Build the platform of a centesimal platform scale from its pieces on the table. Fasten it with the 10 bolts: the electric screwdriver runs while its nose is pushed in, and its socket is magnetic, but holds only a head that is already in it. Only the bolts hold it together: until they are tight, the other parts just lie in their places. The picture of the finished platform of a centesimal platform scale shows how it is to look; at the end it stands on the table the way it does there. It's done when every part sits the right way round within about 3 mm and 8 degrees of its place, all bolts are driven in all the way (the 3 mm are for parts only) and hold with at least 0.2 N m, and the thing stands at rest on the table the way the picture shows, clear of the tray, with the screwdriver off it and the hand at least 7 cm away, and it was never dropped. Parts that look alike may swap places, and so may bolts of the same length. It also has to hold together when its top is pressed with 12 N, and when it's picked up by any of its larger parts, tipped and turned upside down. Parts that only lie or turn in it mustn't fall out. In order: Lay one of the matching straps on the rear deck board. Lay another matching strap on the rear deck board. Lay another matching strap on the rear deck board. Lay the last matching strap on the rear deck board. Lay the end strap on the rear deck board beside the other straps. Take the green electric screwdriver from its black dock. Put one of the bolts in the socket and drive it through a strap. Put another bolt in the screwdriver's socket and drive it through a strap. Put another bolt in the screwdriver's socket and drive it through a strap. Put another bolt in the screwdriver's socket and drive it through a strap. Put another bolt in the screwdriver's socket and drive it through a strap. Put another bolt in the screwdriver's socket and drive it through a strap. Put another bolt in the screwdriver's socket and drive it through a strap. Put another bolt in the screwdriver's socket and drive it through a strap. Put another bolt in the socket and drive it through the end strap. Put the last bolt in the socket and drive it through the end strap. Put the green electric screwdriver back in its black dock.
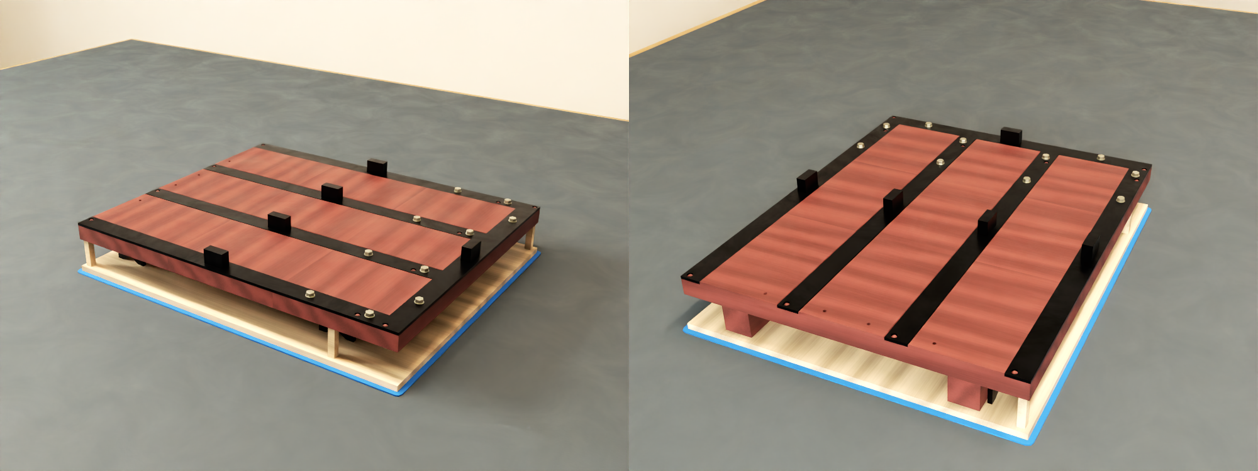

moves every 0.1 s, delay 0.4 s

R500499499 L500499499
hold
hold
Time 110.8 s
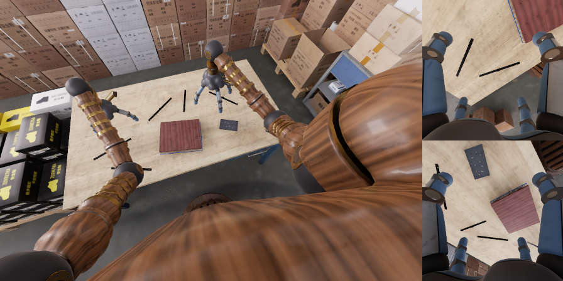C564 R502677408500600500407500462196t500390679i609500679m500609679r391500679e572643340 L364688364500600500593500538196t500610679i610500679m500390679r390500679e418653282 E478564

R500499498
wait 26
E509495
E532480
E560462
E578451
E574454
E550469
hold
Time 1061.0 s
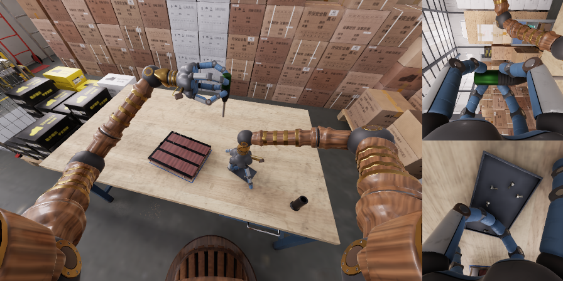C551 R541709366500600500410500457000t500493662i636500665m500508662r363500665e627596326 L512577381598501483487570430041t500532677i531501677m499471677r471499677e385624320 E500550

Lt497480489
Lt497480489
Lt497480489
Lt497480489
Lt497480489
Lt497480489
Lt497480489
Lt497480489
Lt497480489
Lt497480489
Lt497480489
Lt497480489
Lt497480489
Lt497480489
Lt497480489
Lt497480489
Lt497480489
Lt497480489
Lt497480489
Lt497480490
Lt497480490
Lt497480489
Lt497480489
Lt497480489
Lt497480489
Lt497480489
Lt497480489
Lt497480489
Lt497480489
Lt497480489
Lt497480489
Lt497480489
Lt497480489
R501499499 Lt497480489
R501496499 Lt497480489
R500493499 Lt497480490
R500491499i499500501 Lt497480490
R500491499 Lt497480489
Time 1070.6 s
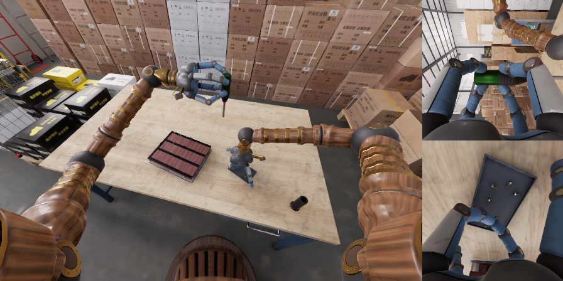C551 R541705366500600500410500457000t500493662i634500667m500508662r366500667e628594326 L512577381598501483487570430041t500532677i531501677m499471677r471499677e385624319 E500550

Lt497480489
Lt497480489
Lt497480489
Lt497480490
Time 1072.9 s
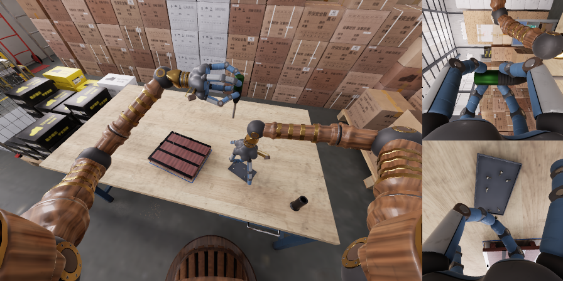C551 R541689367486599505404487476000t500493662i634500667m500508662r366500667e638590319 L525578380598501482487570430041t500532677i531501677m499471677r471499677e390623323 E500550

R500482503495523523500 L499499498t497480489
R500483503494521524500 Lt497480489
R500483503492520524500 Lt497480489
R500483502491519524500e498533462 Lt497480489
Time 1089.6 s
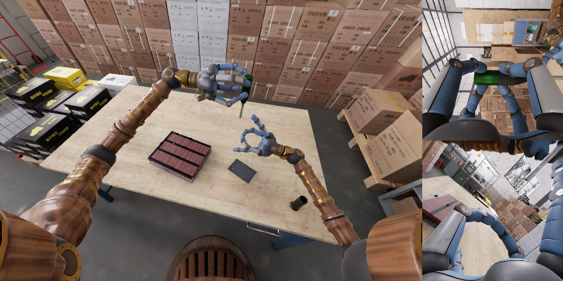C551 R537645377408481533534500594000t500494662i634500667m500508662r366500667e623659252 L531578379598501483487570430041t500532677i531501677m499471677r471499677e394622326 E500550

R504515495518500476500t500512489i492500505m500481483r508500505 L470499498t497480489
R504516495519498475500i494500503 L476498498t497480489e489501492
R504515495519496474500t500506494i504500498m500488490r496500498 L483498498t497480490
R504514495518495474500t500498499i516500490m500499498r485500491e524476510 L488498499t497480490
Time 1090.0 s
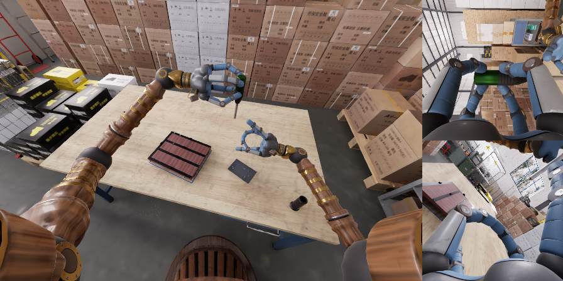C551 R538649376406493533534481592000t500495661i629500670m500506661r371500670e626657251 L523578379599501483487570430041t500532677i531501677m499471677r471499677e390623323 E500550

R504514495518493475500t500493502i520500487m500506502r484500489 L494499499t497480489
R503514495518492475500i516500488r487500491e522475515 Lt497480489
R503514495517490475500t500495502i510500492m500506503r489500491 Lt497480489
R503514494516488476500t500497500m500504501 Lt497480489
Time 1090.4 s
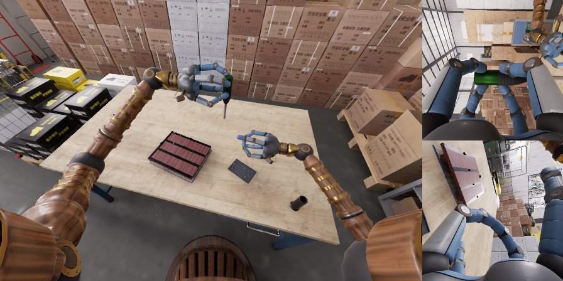C551 R540657375407518532517444581000t500495661i623500674m500506661r376500674e636649252 L513578379599501483487570430041t500532677i531501677m499471677r471499677e384625319 E500550

R502515494515486476500t500498500 Lt497480489
R502516495515485476500t500498500r498500498e516471525 Lt497480489
R502515496514484477500 Lt497480489
R501515496513483477500m500501500 Lt497480489
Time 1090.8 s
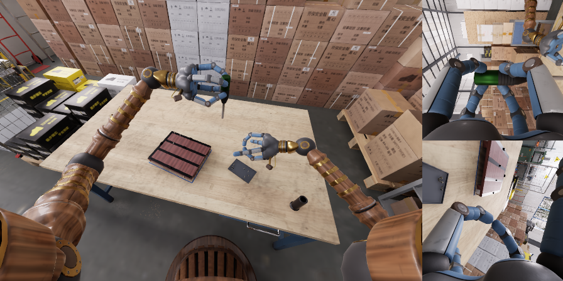C551 R542664373415544530483423562004t500488663i643500660m500512662r359500662e645638257 L511578379598501483487570430041t500532677i531501677m499471677r471499677e384625318 E500550

R501515496511482477500 Lt497480490
R502515495510480478500t500499500m500501500 Lt497480490
R502515495509479478500m500501500e502468538 Lt497480489
R502516496508478478500t500499500m500501500 Lt497480489
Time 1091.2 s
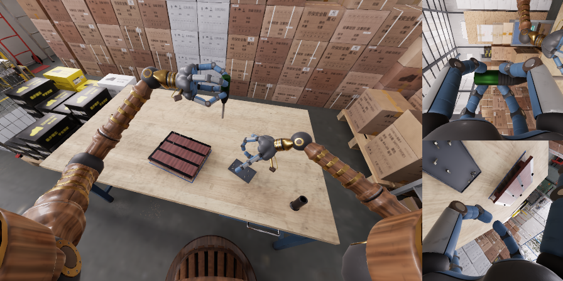C551 R544672371428565525444425534009t500486663i646500658m500514663r354500658e652626266 L511578379598501483487570430041t500532677i531501677m499471677r471499677e384624318 E500550

R501516496506477479500t500499500m500501500 Lt497480489
R500516496505476480500t500499500m500501500 Lt497480489
R500516496504476480500m500501500 Lt497480489
R500516496502475481500 Lt497480489
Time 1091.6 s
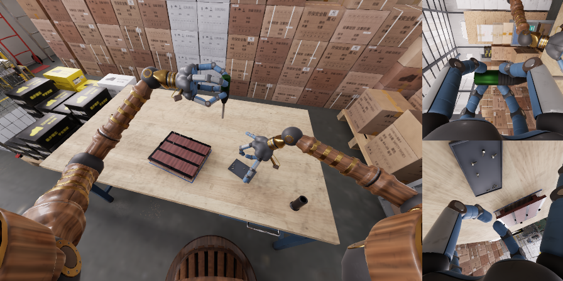C551 R546682369450585517414450496011t500485663i646500658m500515663r354500657e654611285 L511578379598501483487570430041t500532677i531501677m499471677r471499677e384625318 E500550

R500516496500475482500e477475546 Lt497480489
R500516497499476483500 Lt497480489
R499514498499479485500 Lt497480489
R498511499498483488500 Lt497480490
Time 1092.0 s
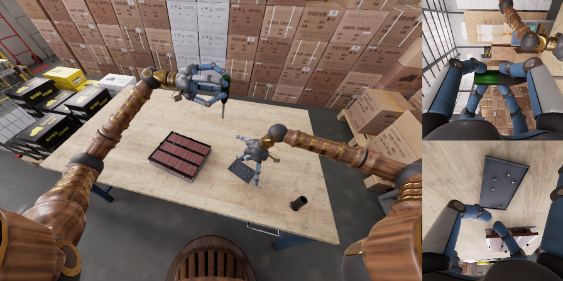C551 R547689368469595511410475464013t500484663i646500658m500516663r354500657e650602298 L511578379598501483487570430041t500532677i531501677m499471677r471499677e384625318 E500550

R499507499498488492500 Lt497480490
R500504499498492495500 Lt497480489
Lt497480489
Lt497480489
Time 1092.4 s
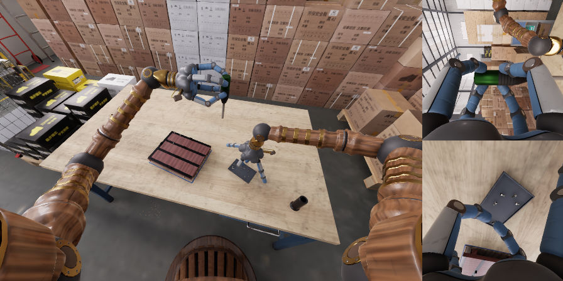C551 R548696367492600503426496433013t500484663i646500658m500516663r354500657e640593315 L511578379598501483487570430041t500532677i531501677m499471677r471499677e384624318 E500550

R500499499 Lt497480489
Lt497480489
Lt497480489
Lt497480489
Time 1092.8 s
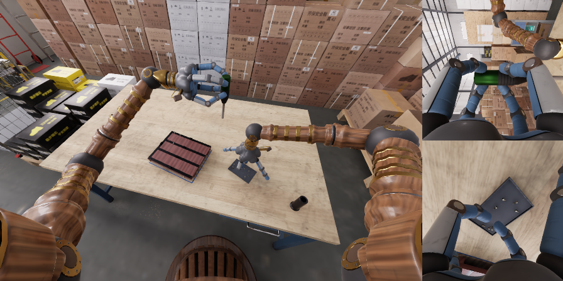C551 R549698367500600500435500424013t500484663i646500658m500516663r354500657e635591321 L511578379598501483487570430041t500532677i531501677m499471677r471499677e384624318 E500550

Lt497480489
Lt497480489
Lt497480490
Lt497480490
Lt497480489
Lt497480489
Lt497480489
Lt497480489
Lt497480489
Lt497480489
Lt497480489
Lt497480489
Lt497480489
Lt497480490
Lt497480490
Lt497480489
Lt497480489
Lt497480489
Lt497480489
Lt497480489
Lt497480489
Lt497480489
Lt497480489
Lt497480489
Lt497480490
Lt497480490
Lt497480489
Lt497480489
Lt497480489
Lt497480489
Lt497480489
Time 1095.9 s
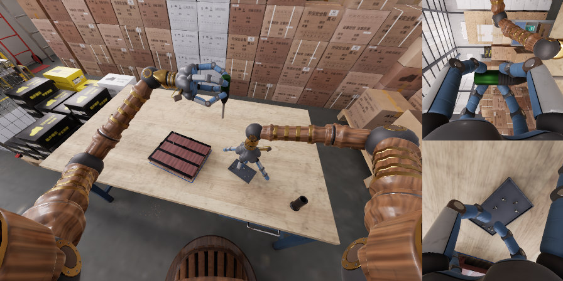C551 R549698367500600500435500424013t500484663i646500658m500516663r354500657e635591321 L511578379598501483487570430041t500532677i531501677m499471677r471499677e384624318 E500550

Lt497480489
Lt497480489
Lt497480489
Lt497480489
Lt497480490
Lt497480490
Lt497480489
Lt497480489
Lt497480489
Lt497480489
Lt497480489
R500501498 Lt497480489
R502507497500501499500 Lt497480489
R503514495 Lt497480489
R504517494501501500500 Lt497480489
R505515495501502500500 Lt497480490
R503511497 Lt497480490
R500508498 Lt497480489
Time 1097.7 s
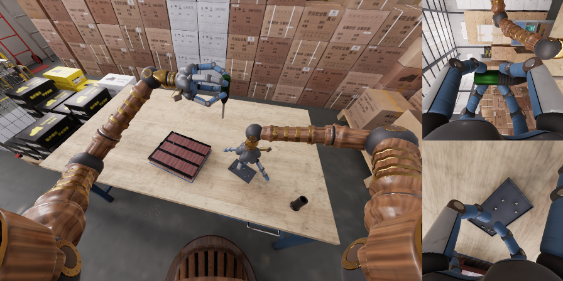C551 R549700366500600500434500425013t500484663i646500658m500516663r354500657e635592321 L511578379598501483487570430041t500532677i531501677m499471677r471499677e384624318 E500550

R499505499 Lt497480489
R500502500 Lt497480489
Lt497480489
Lt497480489
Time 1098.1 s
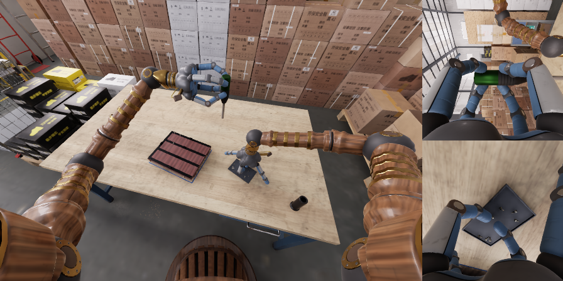C551 R551707365500600500433500426013t500484663i646500658m500516663r354500657e635596319 L511578379598501483487570430041t500532677i531501677m499471677r471499677e384624318 E500550

Rt500503500m500497500 Lt497480489
Rt500505500m500495500 Lt497480489
Rt500505500m500495500 Lt497480489
Rt500505500m500495500 Lt497480489
Rt500505500m500495500 Lt497480490
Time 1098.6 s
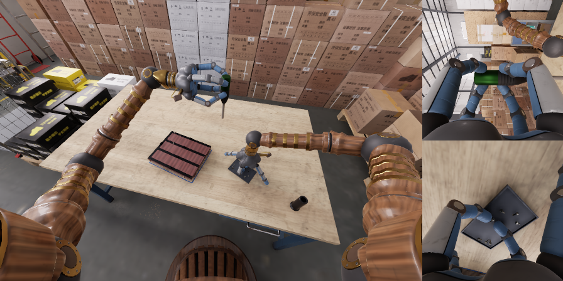C551 R551708365501600500433500426013t500484663i646500658m500516663r354500657e635597319 L511578379598501483487570430041t500532677i531501677m499471677r471499677e384624318 E500550

Rt500505500m500495500 Lt497480490
Rt500501498i499500501m500497497r502500502 Lt497480489
Ri497500503r506500505 Lt497480489
Ri495500504r507500506 Lt497480489
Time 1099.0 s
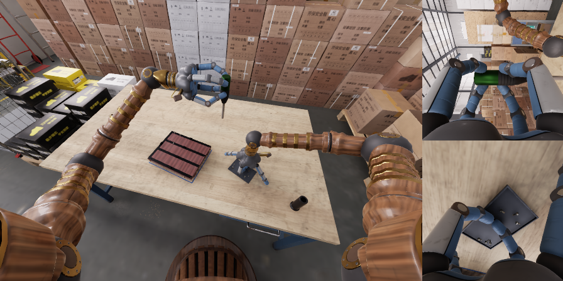C551 R551708365501600500433500426001t500490663i646500658m500511663r354500657e635597319 L511578379598501483487570430041t500532677i531501677m499471677r471499677e384624318 E500550

Ri495500504m500498498r506500505 Lt497480489
Rt500501499r506500504 Lt497480489
Ri495500504r504500503 Lt497480489
Ri495500504r503500502 Lt497480489
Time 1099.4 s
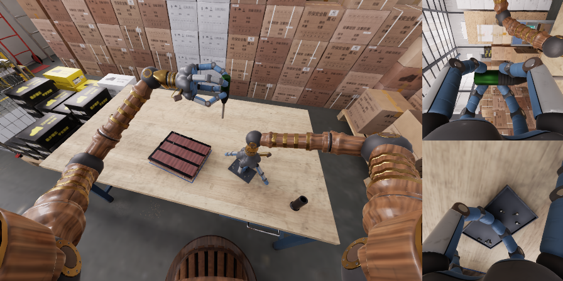C551 R551708365501600500433500426000t500490663i643500660m500510663r359500662e635597319 L511578379598501483487570430041t500532677i531501677m499471677r471499677e384624318 E500550

Rr502500501 Lt497480489
Lt497480489
R500496499e498496503 Lt497480490
R500494499 Lt497480490
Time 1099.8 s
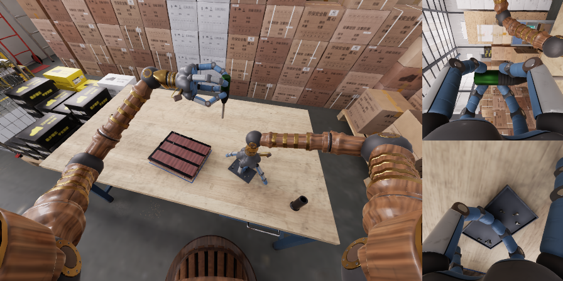C551 R551708365501600500433500426000t500490663i638500664m500510662r364500665e635597319 L511578379598501483487570430041t500532677i531501677m499471677r471499677e384624318 E500550

R500492499i499500500 Lt497480489
R500491499 Lt497480489
R500491499i499500500 Lt497480489
R499492499 Lt497480489
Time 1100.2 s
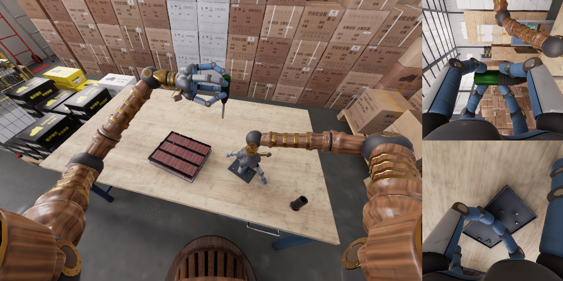C551 R551708365501600500433501426000t500490663i635500666m500510663r366500666e635596319 L511578379598501483487570430041t500532677i531501677m499471677r471499677e384625318 E500550

Lt497480489
R500497500 Lt497480489
Lt497480489
R500499499 Lt497480489
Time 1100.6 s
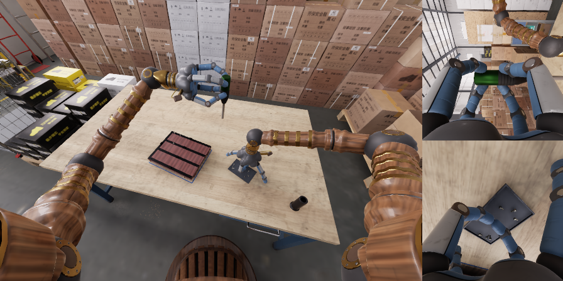C551 R551704365501600500433501426000t500490663i634500667m500510663r366500666e636594319 L511578379598501483487570430041t500532677i531501677m499471677r471499677e384625318 E500550

Lt497480489
Lt497480489
Lt497480490
Lt497480490
Lt497480489
Lt497480489
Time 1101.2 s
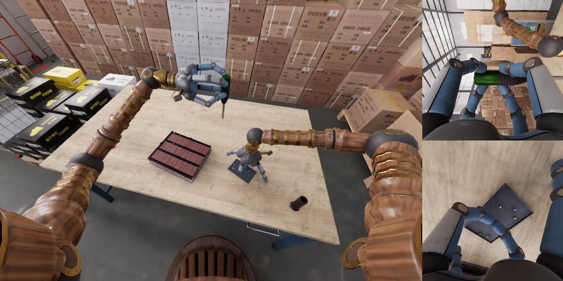C551 R551704365501600500433500426000t500490663i634500667m500510663r366500666e636594319 L511578379598501483487570430041t500532677i531501677m499471677r471499677e384625318 E500550

Lt497480489
Lt497480489
Lt497480489
Lt497480489
Lt497480489
Lt497480489
Lt497480489
Lt497480490
Lt497480490
Lt497480489
Lt497480489
Rm500499499 Lt497480489
Lt497480489
Lt497480489
Rm500498499 Lt497480489
Lt497480489
Lt497480489
Lt497480489
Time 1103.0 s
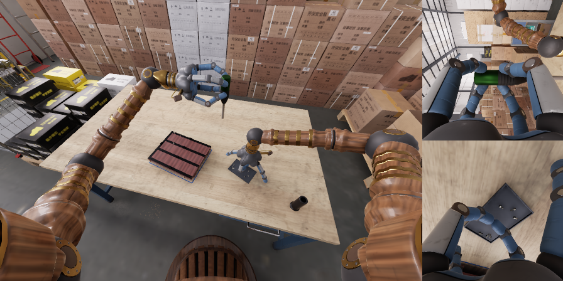C551 R551704365501600500433500426000t500490662i634500667m500510663r366500666e636594319 L511578379598501483487570430041t500532677i531501677m499471677r471499677e384625318 E500550

Lt497480490
Lt497480490
R498501497 Lt497480489
R494504493 Lt497480489
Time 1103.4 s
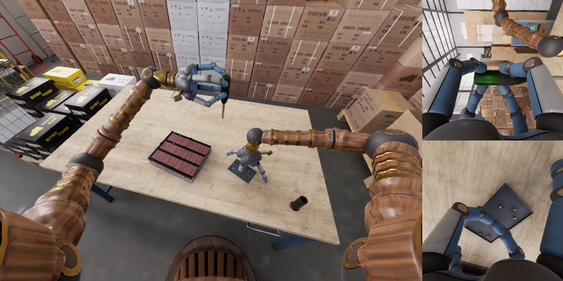C551 R551704365501600500433500426000t500490662i634500667m500510663r366500666e636594319 L511578379598501483487570430041t500532677i531501677m499471677r471499677e384625318 E500550

R492506491 Lt497480489
R494508491 Lt497480489
R496508493 Lt497480489
R497506496 Lt497480489
R499504498 Lt497480489
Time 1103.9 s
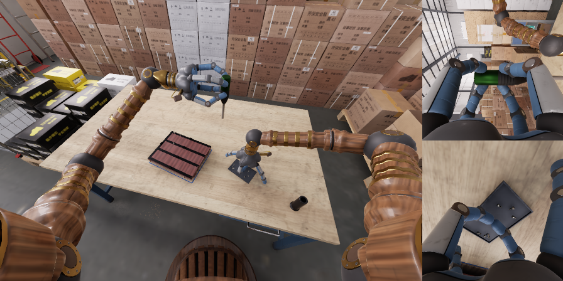C551 R549705363501600500433501426000t500490662i634500667m500510663r366500666e635595319 L511578379598501483487570430041t500532677i531501677m499471677r471499677e384625318 E500550

Lt497480489
Rm500499499 Lt497480489
Rt500501500m500499500 Lt497480490
Rt500499500m500501500 Lt497480490
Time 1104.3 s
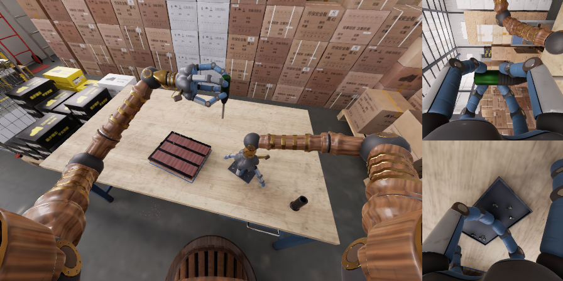C551 R548709361501600500433500426000t500490662i634500667m500510663r366500666e634598319 L511578379598501483487570430041t500532677i531501677m499471677r471499677e384625318 E500550

Rt500498500m500502500 Lt497480489
Rt500497500m500503500 Lt497480489
Rt500496500i502500499m500504500r498500499 Lt497480489
Ri507500495r493500495 Lt497480489
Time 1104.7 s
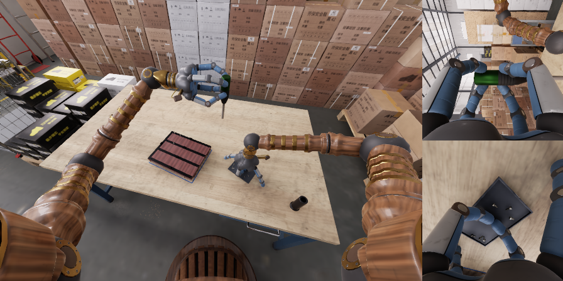C551 R548709361501600500433500426000t500490663i634500667m500510663r366500666e634598319 L511578379598501483487570430041t500532677i531501677m499471677r471499677e384625318 E500550

Ri509500494r491500494 Lt497480489
Ri508500494r492500494 Lt497480489
Ri505500496r495500496 Lt497480489
R499496499i503500497 Lt497480489
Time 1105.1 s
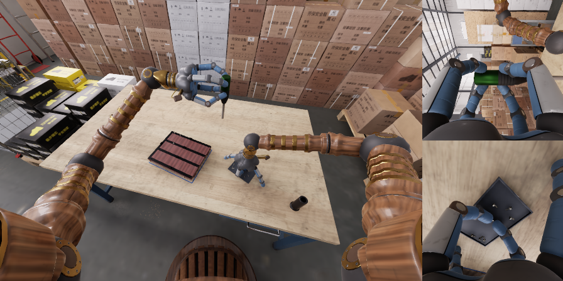C551 R548709361501600500433500426008t500486662i635500666m500513662r365500666e634598319 L511578379598501483487570430041t500532677i531501677m499471677r471499677e384625318 E500550

R499491500i502500498r498500498 Lt497480489
R498485501 Lt497480489
R495482504 Lt497480490
R492482505 Lt497480490
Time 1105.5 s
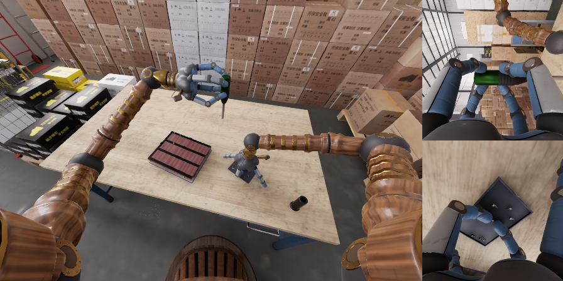C551 R548708361501600500433500426010t500485662i644500659m500514663r355500659e634597319 L511578379598501483487570430041t500532677i531501677m499471677r471499677e384625318 E500550

R492485505 Lt497480489
R495490504e494494508 Lt497480489
Lt497480489
Lt497480489
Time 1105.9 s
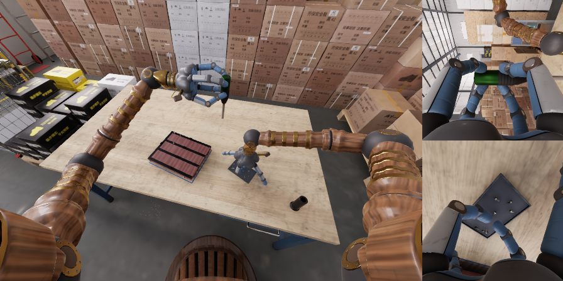C551 R546702363500600500433501426010t500485662i645500658m500514663r354500658e634595320 L511578379598501483487570430041t500532677i531501677m499471677r471499677e384625318 E500550

R499499499 Lt497480489
Lt497480489
Lt497480489
Lt497480489
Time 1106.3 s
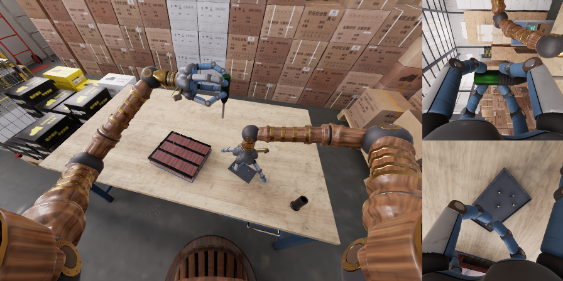C551 R545698364501600500433501426010t500485662i645500658m500514663r354500658e633591323 L511577379598501483487570430041t500532677i531501677m499471677r471499677e384624318 E500550

Lt497480489
Lt497480490
Lt497480490
Lt497480489
Lt497480489
Lt497480489
Lt497480489
Lt497480489
Lt497480489
Lt497480489
Lt497480489
Lt497480489
Lt497480490
Lt497480490
Lt497480489
Lt497480489
Lt497480489
Lt497480489
Lt497480489
Lt497480489
Lt497480489
Lt497480489
Lt497480489
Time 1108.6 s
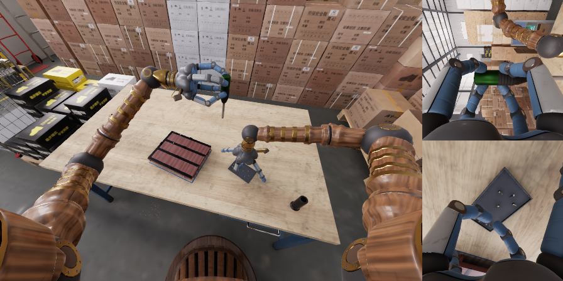C551 R544698364501600500433500426010t500485662i645500658m500514663r354500658e633592323 L511577379598501483487570430041t500532677i531501677m499471677r471499677e384624318 E500550

Lt497480490
Lt497480490
Lt497480489
Lt497480489
Lt497480489
Lt497480489
Lt497480489
Lt497480489
Lt497480489
Lt497480489
Lt497480489
Lt497480490
Lt497480490
Lt497480489
Lt497480489
Lt497480489
Lt497480489
R500500499 Lt497480489
R502506497 Lt497480489
R505514495500499500500 Lt497480489
R506517495 Lt497480489
R505517496500499500500 Lt497480489
R503513497 Lt497480490
R500510497 Lt497480490
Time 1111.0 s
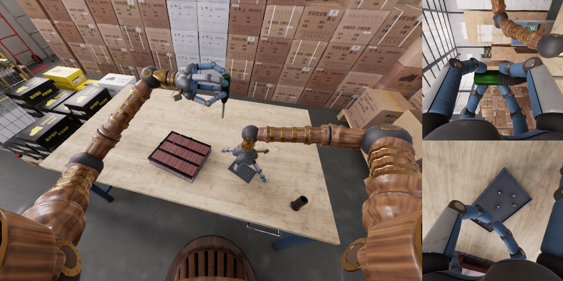C551 R545699364501600500433500426010t500485662i645500658m500514663r354500657e633592322 L511577379598501483487570430041t500532677i531501677m499471677r471499677e384624318 E500550

R499507498 Lt497480489
R499506499 Lt497480489
Lt497480489
Rt500499502m500501502 Lt497480489
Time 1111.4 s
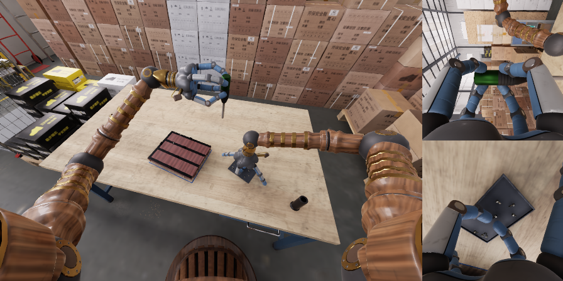C551 R547707363500600500434500425010t500485662i645500658m500514663r354500658e633596321 L511577379598501483487570430041t500532677i531501677m499471677r471499677e384624318 E500550

Lt497480489
Rt500500502m500500502 Lt497480489
Rt500503502m500497502 Lt497480489
Rt500504501 Lt497480489
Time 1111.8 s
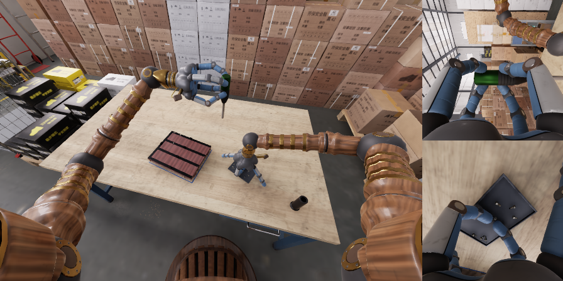C551 R547709363500600500434500425008t500486661i645500658m500514661r354500658e633598321 L511577379598501483487570430041t500532677i531501677m499471677r471499677e384624319 E500550

Rt500504501m500497501 Lt497480489
Rt500504501m500497501 Lt497480490
Rm500497501 Lt497480490
Rt500500501m500500501 Lt497480489
Rt500499500i498500502m500499499r503500503 Lt497480489
